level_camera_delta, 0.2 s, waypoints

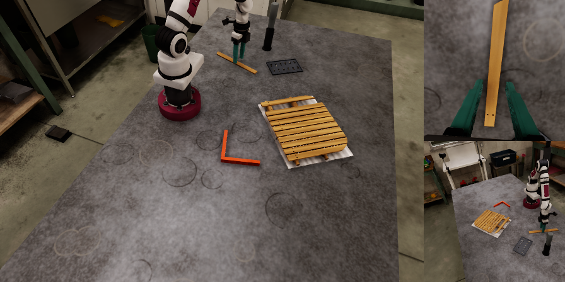R 126 713 1038, 0 100 0, 66 0 75, 38. Camera 745, 0 79 61, 100 0 0

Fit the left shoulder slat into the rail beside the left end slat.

R544469462500499500500
